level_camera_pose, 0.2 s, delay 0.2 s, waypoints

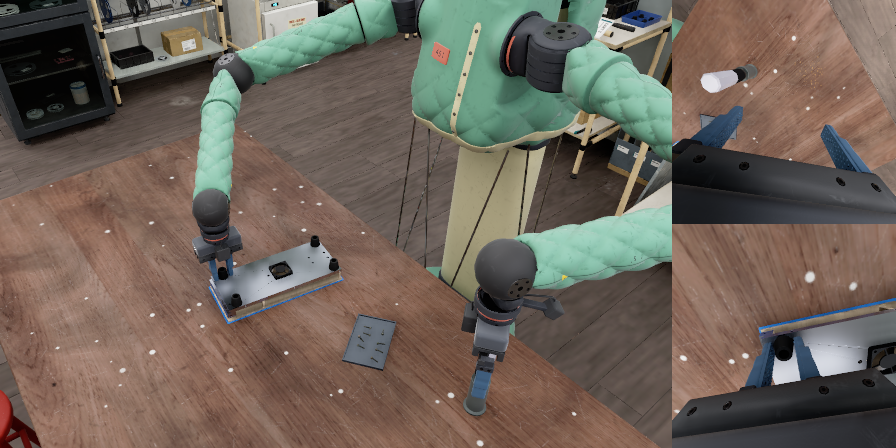R -290 1008 1073, 0 100 0, 87 -1 49, 29. L 243 769 604, 0 100 0, -29 0 -96, 110. Base. Camera 1061, 0 62 78, 100 0 0
R427752518500600500587499549029 L561692401500600500471500404110 B500500500

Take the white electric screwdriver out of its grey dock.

R427752518500600500588500548039
